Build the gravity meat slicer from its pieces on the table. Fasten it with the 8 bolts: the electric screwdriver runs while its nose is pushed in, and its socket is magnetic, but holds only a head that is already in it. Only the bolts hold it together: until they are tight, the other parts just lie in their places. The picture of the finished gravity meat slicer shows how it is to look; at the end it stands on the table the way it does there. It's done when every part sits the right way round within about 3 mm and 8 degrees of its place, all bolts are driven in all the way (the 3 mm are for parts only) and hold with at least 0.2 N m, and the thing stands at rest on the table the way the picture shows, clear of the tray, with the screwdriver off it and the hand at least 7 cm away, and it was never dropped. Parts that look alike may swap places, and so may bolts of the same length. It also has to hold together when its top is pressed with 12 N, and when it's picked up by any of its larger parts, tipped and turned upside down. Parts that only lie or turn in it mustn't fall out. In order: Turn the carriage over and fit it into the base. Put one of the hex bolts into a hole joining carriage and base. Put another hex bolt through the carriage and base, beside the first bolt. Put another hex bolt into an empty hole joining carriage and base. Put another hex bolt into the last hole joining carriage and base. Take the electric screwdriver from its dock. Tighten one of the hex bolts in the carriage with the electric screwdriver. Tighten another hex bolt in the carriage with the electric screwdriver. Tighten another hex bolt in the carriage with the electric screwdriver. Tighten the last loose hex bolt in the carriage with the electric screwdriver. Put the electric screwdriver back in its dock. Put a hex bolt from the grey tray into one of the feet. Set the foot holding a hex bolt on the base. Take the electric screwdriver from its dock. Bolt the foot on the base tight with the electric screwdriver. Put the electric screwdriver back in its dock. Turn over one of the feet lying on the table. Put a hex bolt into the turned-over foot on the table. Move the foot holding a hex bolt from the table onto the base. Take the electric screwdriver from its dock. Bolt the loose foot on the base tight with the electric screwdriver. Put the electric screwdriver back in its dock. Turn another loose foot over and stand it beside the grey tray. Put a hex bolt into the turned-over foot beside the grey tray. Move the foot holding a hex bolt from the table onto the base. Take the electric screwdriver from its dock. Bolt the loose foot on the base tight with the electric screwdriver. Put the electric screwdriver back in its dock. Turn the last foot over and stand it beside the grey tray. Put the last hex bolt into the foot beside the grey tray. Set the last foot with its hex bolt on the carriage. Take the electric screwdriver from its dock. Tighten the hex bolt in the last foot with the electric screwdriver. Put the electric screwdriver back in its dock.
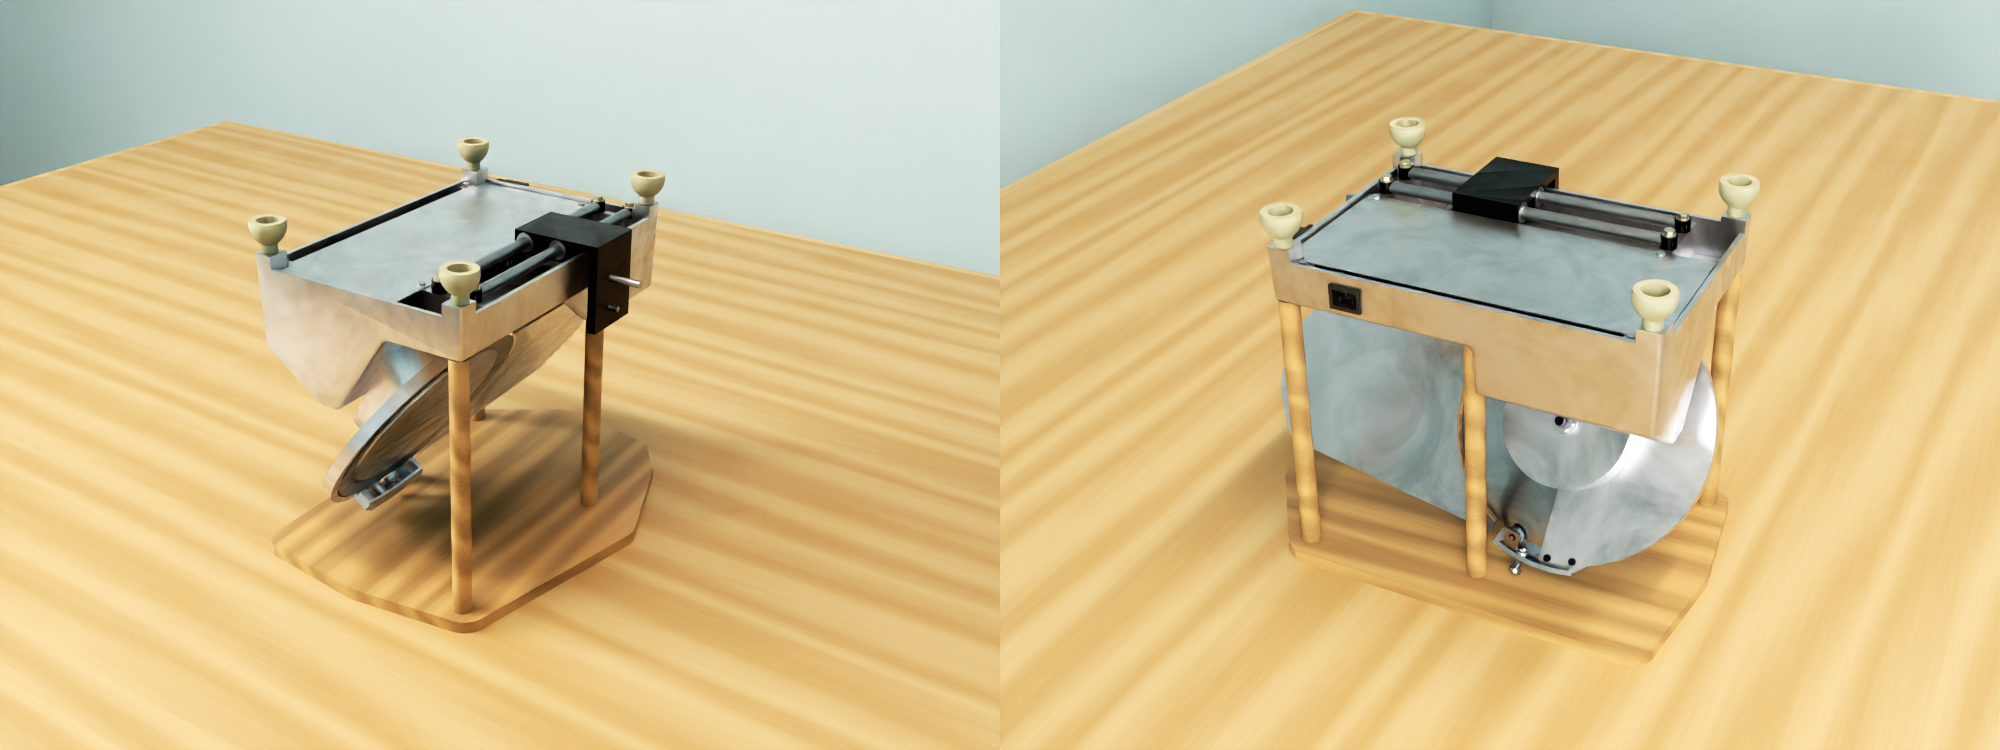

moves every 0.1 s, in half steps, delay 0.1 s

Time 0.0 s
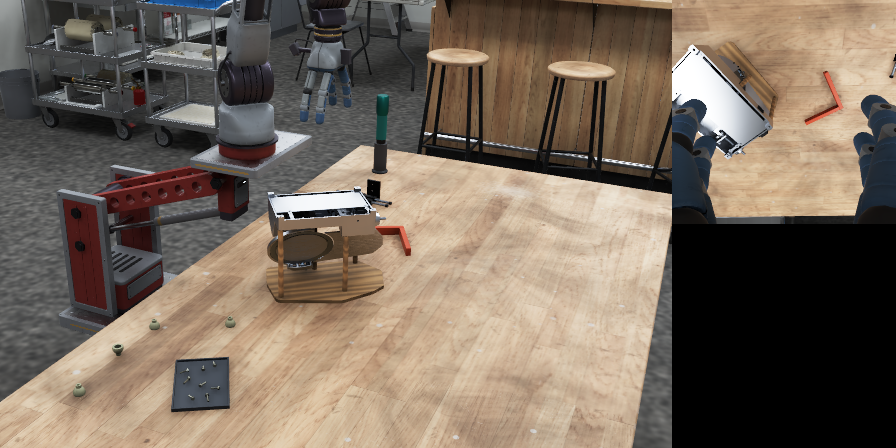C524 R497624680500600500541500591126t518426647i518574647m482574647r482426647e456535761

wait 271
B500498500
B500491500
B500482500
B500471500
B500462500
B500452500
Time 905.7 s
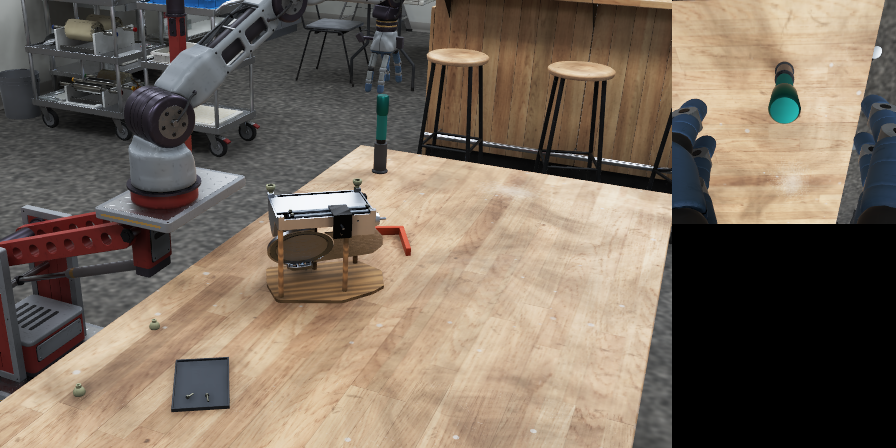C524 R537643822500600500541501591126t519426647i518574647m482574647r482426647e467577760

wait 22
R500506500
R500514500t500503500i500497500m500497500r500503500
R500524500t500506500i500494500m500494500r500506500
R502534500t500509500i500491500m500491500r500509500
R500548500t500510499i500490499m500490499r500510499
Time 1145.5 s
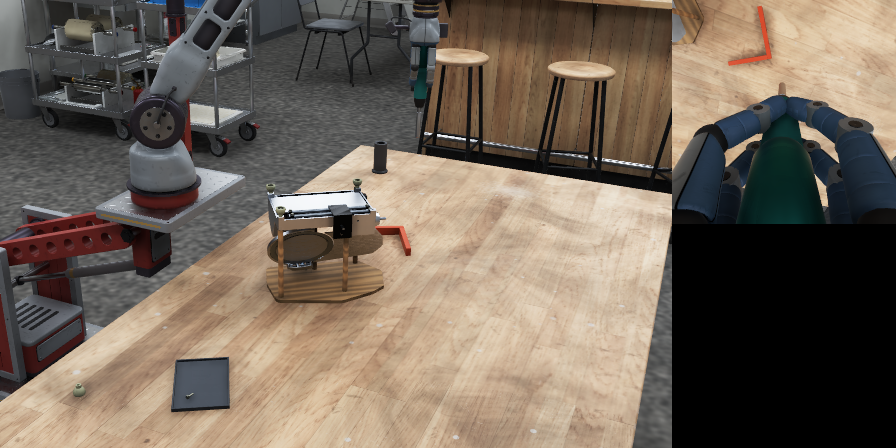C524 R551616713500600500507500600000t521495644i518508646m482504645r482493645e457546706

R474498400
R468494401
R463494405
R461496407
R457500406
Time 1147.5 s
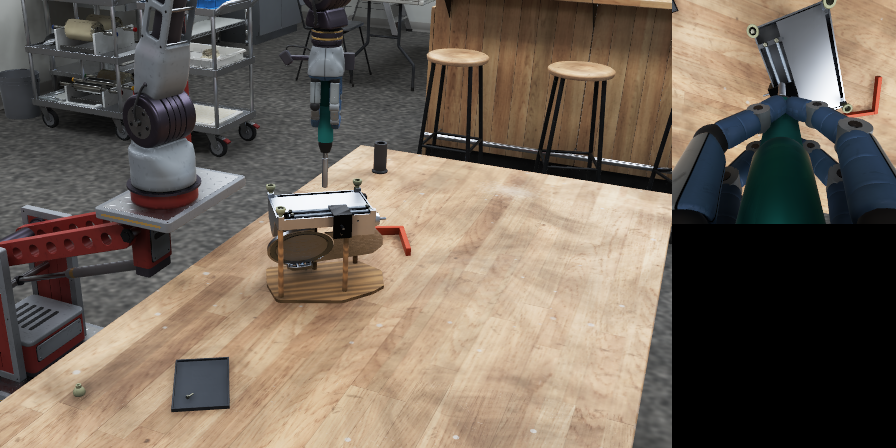C524 R493617629500600500507500600000t521496644i518508646m482504645r482493645e420533686

R421498460
R434498467
R456498478
R471496486
hold
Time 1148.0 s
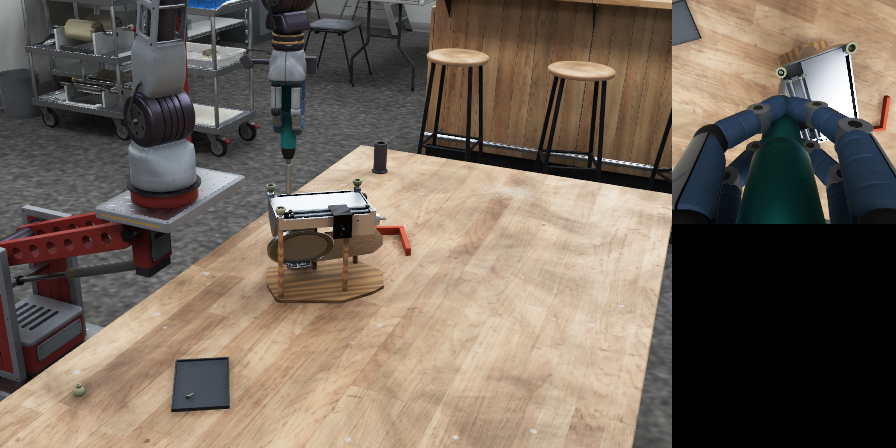C524 R478617621500600500507500600000t521496644i518508646m482504645r482493645e414532687

hold
R500498500
hold
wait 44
R498504502
R496510502
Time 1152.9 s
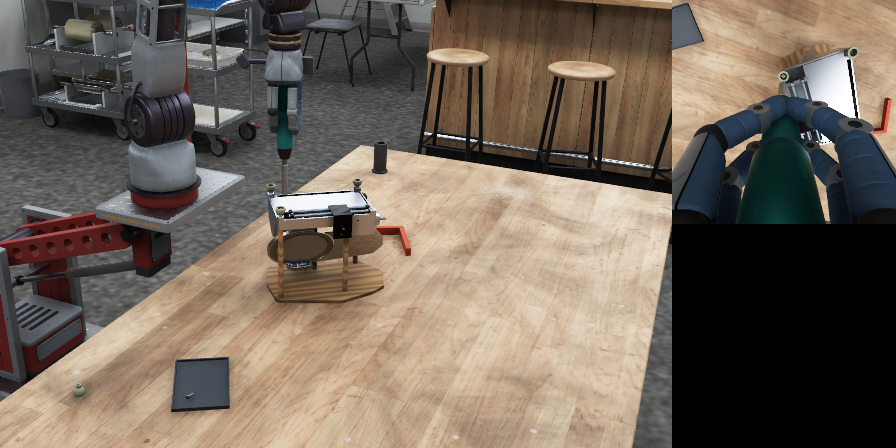C524 R478617621500600500507500600000t521496644i518508646m482504645r482493645e414532687

R492518503
R490522503
R492522503
R496518502
R498510500
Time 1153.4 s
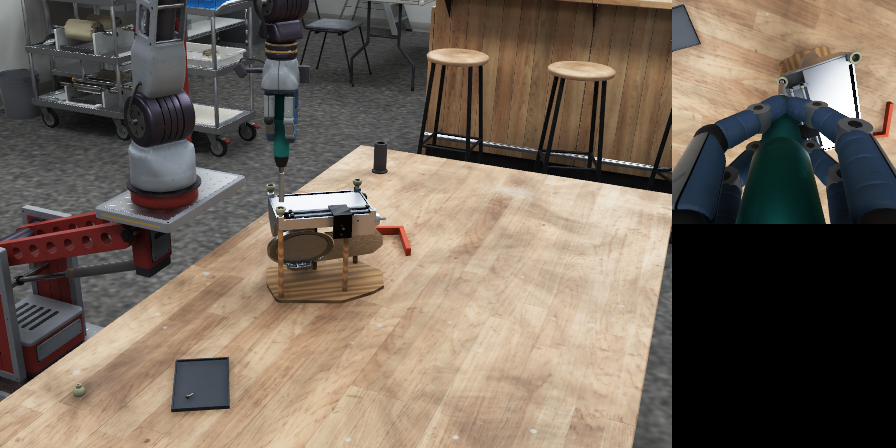C524 R476622622500600500507500600000t521496644i518507646m482504645r482493645e414532687

R498506500
hold
hold
hold
hold
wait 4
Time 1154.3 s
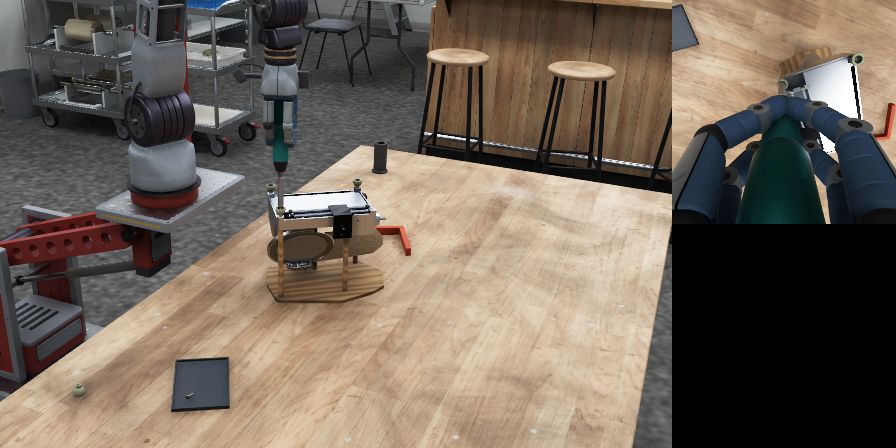C524 R475624622500600500507500600000t521496644i518507646m482504645r482493645e414532687

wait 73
R500500500
R500506500
R500508502
R500506500
R500502500
R500502500
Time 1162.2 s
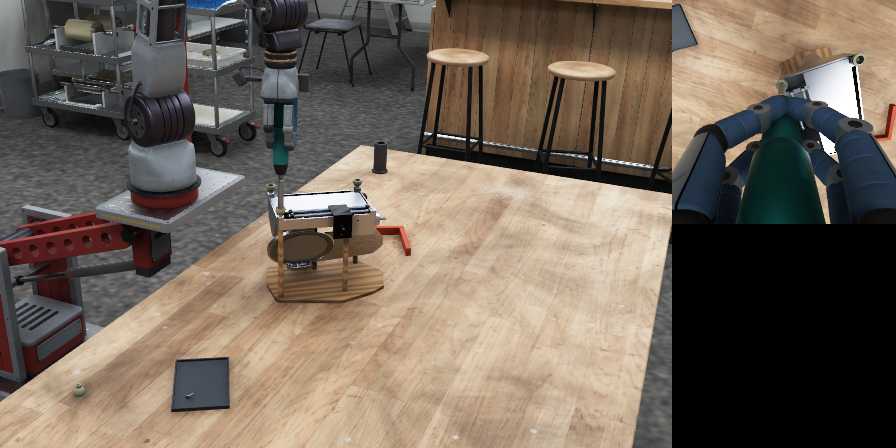C524 R476625622500600500507500600000t521496644i518508646m482504645r482493645e414532687

R500502500
R500504500
R500504500
hold
R500506500
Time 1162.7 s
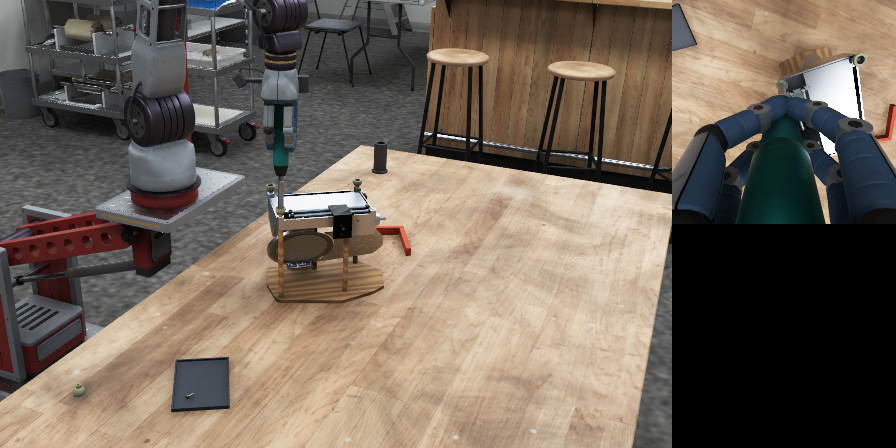C524 R476626622500600500507500600000t521496644i518508646m482504645r482493645e414532687

R500508500
hold
R500504500
hold
hold
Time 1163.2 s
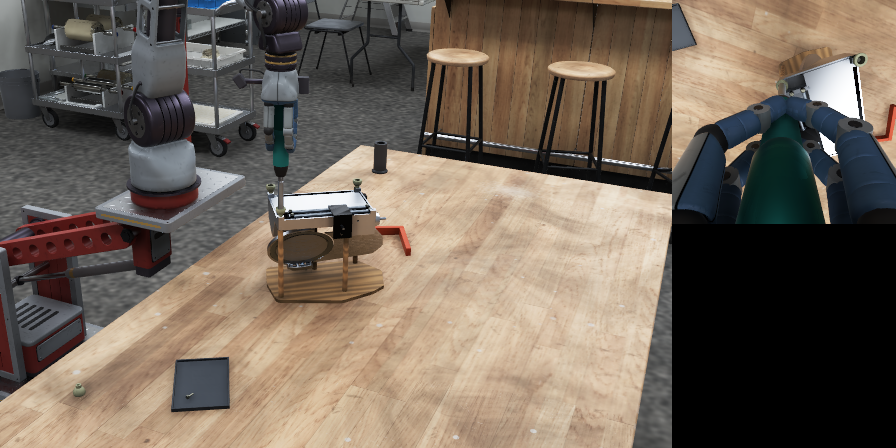C524 R476626622500600500507500600000t521496644i518508646m482504645r482493645e415532686

hold
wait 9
R500506500
R500508500
hold
hold
